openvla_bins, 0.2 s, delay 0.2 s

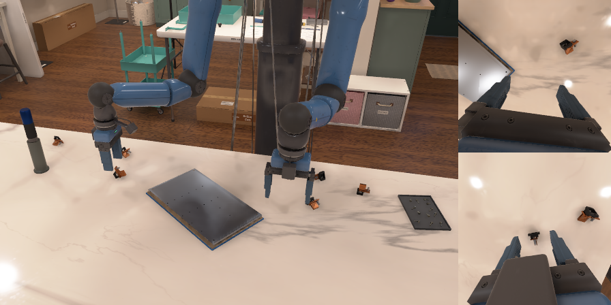R -366 26 1288, 0 86 52, 16 -51 84, 62. L 155 111 1078, 0 86 52, 97 12 -20, 94. Camera 747, 0 -85 -52

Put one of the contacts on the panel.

128 136 132 128 126 127 168 128 128 128 128 128 128 255
